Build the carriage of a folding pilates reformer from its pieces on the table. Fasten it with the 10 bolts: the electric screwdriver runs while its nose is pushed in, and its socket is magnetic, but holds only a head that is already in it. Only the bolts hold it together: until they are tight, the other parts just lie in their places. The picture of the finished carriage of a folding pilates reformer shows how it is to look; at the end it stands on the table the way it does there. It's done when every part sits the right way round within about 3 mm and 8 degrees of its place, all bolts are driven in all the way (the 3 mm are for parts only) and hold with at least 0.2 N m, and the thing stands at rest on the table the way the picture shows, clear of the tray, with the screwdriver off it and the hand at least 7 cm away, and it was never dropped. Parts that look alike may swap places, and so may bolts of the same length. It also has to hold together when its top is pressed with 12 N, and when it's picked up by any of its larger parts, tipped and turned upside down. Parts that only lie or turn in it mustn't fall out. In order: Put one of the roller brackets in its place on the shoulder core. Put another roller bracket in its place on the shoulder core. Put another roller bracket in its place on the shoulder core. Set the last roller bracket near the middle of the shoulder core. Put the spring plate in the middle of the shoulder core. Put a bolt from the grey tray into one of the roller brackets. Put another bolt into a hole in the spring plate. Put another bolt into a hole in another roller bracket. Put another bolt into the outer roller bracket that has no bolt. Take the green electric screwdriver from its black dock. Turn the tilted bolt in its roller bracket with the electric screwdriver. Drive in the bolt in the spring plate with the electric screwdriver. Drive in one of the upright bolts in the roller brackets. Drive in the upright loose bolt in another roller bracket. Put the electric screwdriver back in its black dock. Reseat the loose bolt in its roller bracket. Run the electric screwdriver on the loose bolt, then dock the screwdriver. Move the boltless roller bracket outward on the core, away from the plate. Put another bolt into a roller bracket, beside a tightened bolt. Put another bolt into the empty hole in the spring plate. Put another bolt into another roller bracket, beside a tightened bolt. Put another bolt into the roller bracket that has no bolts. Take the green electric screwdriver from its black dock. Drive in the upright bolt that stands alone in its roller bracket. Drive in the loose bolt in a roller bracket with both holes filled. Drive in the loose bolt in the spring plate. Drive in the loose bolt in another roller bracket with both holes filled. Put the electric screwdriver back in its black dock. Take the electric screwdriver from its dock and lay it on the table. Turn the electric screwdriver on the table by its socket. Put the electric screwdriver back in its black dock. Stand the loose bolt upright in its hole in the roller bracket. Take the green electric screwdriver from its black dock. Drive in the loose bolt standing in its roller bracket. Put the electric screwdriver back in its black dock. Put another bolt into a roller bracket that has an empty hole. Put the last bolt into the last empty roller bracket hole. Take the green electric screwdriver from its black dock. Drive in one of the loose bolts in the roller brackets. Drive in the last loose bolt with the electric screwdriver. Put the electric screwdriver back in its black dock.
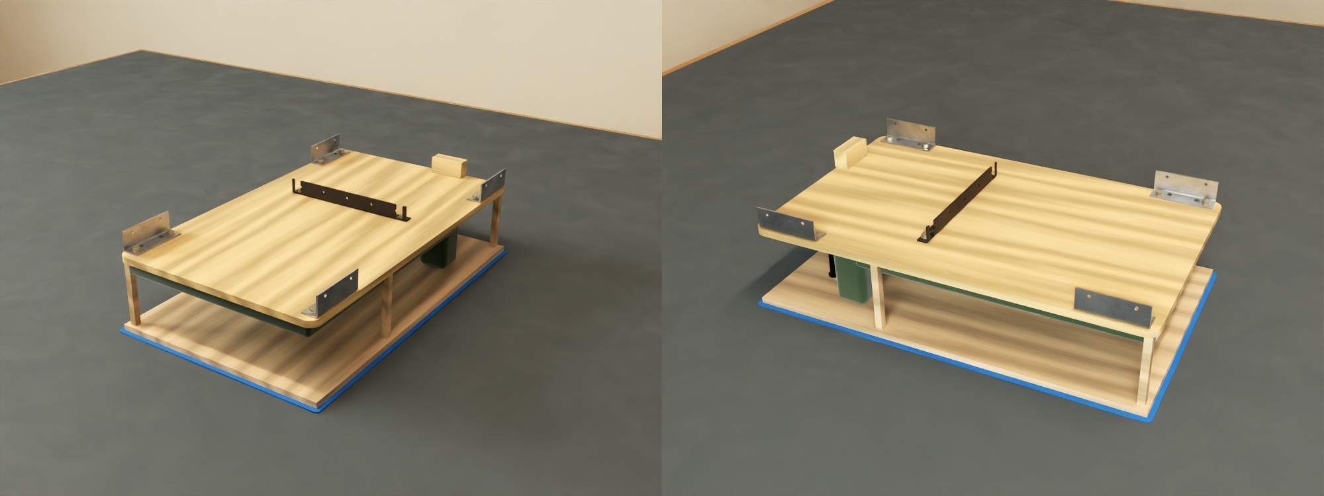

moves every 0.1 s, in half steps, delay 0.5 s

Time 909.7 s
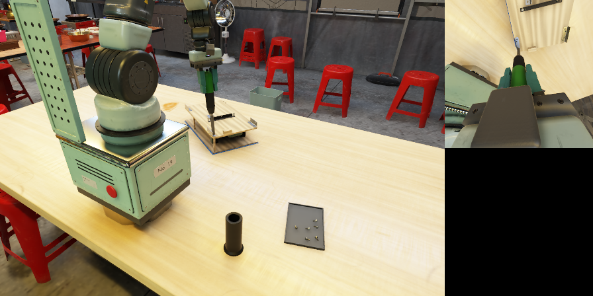C531 R489587483507599490591497542030e465465441

hold
hold
hold
hold
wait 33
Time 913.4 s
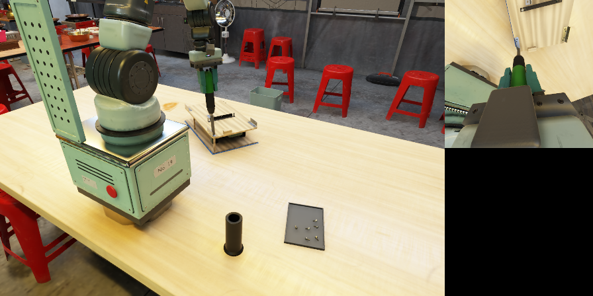C531 R489587483508599490591497542030e465465441

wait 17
R500502500
R500496500
R500496500
R500498500
hold
hold
hold
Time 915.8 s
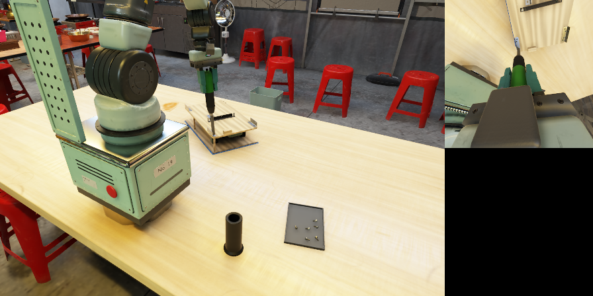C531 R489586483508599490591497542030e464465440

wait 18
R501498502
R504498502501500502500
R508498503498500504500
R510500505500500506500
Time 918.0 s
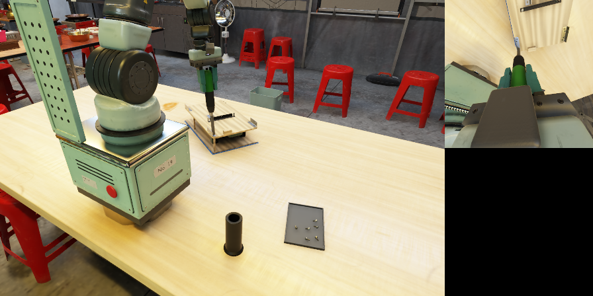C531 R489586483508599490591497542030e464465440

R510500505498500507500
R511500506498502507500
R511500506498500507500
R511500504498500507500
R508498503
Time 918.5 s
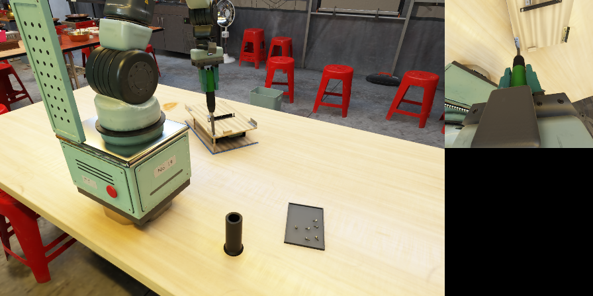C531 R490586483504599489591500542030e466466440

R505498503500500503500
hold
hold
R501500502
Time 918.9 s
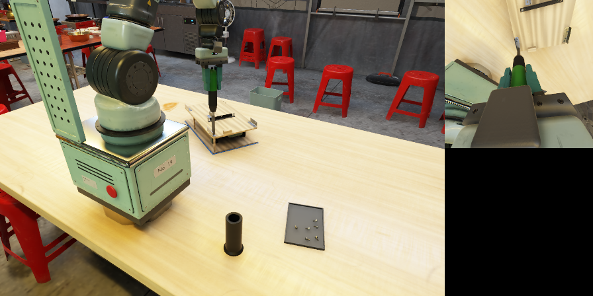C531 R492586484499599487591507542030e469467442

hold
hold
hold
hold
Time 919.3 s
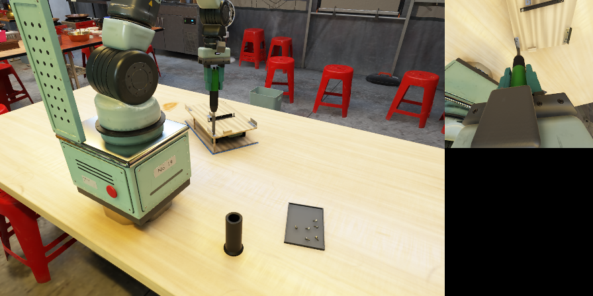C531 R493586484497599486590508542030e470468442

hold
hold
R500502500
R500504500
R500510500
R502514499
hold
R500506500
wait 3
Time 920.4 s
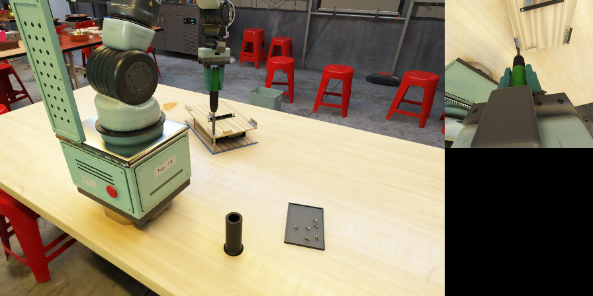C531 R493586484497599486590508542030e471468443

hold
hold
hold
hold
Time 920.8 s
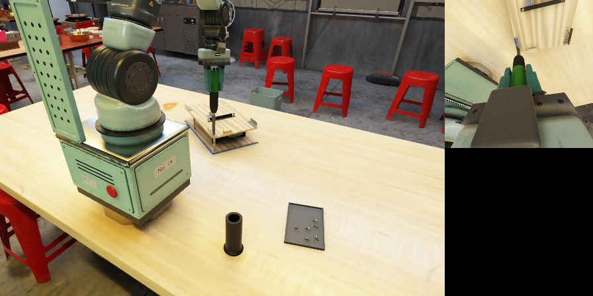C531 R493587484497599486590509543030e471468443

hold
Re509502498
hold
hold
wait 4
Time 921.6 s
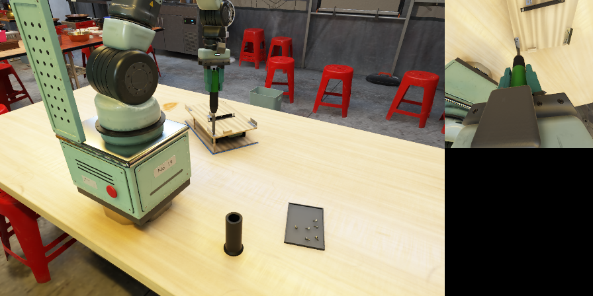C531 R493587484497599486590508542030e472468443

hold
hold
hold
hold
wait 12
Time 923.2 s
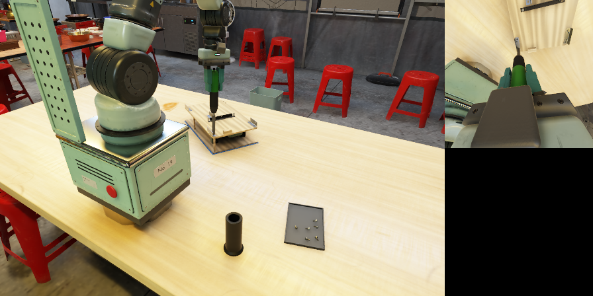C531 R493587484497599486590509542030e472468443

hold
hold
hold
hold
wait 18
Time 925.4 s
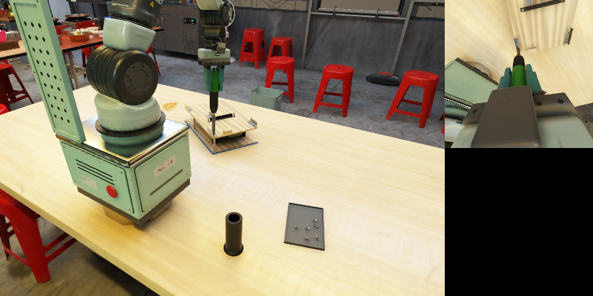C531 R493587484497599486590508542030e472468443

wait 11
R502508499
hold
hold
hold
hold
hold
hold
hold
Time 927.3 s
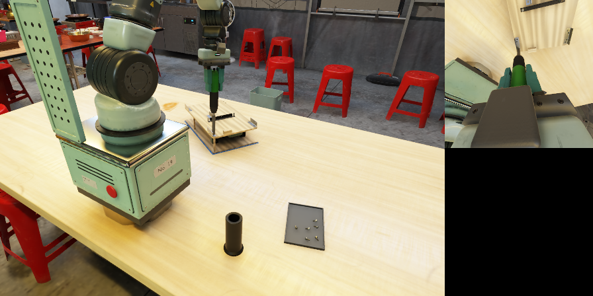C531 R493587484497599486590509542030e472468443

R502506499
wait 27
R500502500
R500498500
R500496500
R501496502
hold
hold
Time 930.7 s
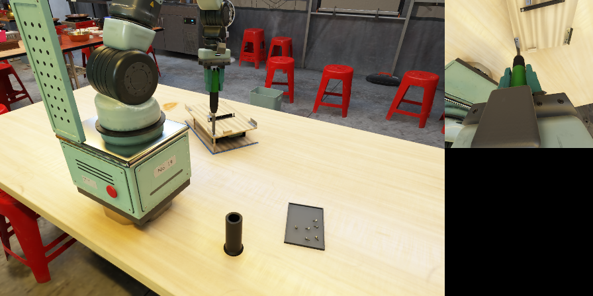C531 R493586484497599486590509542030e472468442

hold
hold
hold
hold
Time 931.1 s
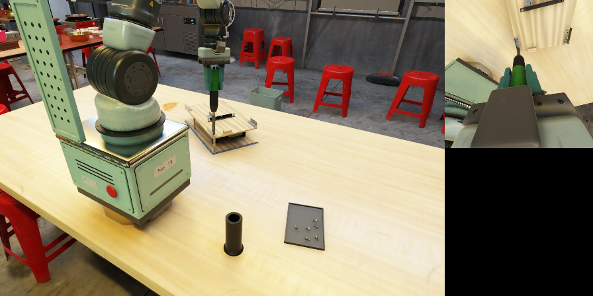C531 R493586484497599486590508542030e472468442

hold
hold
hold
hold
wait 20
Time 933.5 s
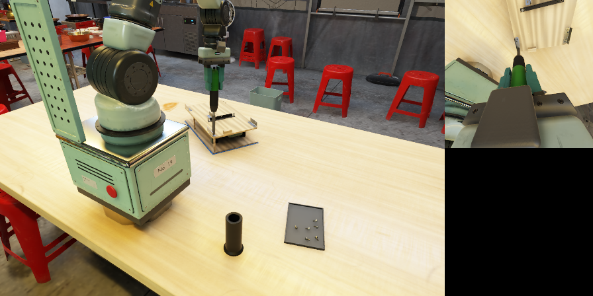C531 R493586484497599486590508542030e472468442

hold
hold
hold
hold
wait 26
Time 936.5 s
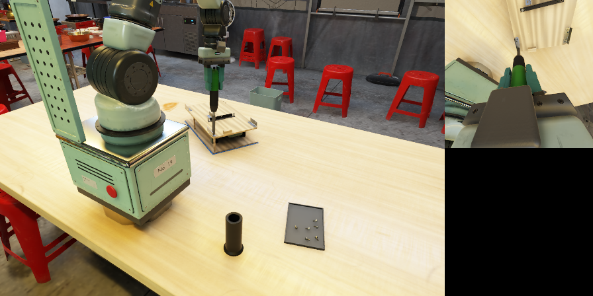C531 R493586484497599486590508542030e472468442

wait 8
R500502500
R499506498
R500516497
R499524496
R500524497
R499524496
hold
R499522496
hold
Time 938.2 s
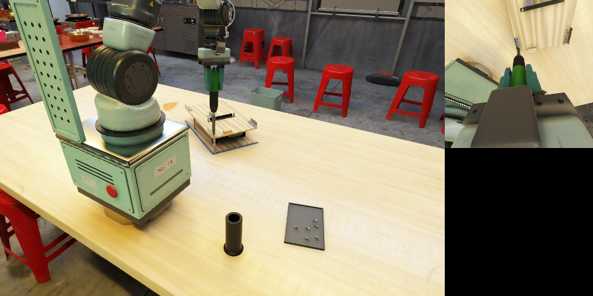C531 R493587484497599486590508542030e472468443

R499520496
hold
hold
hold
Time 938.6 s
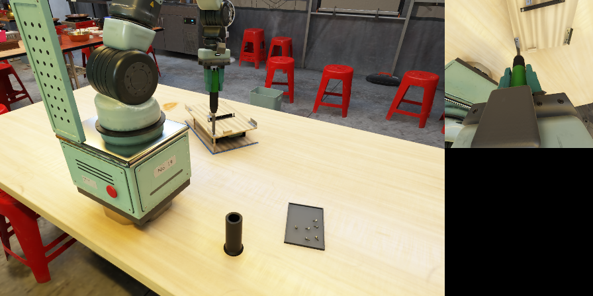C531 R493587484498599486590508543030e472468443

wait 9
R499522496
R496520495503502497500
hold
R495520494502502496500
R495522494502502496500
R495520494503502495500
R495520494
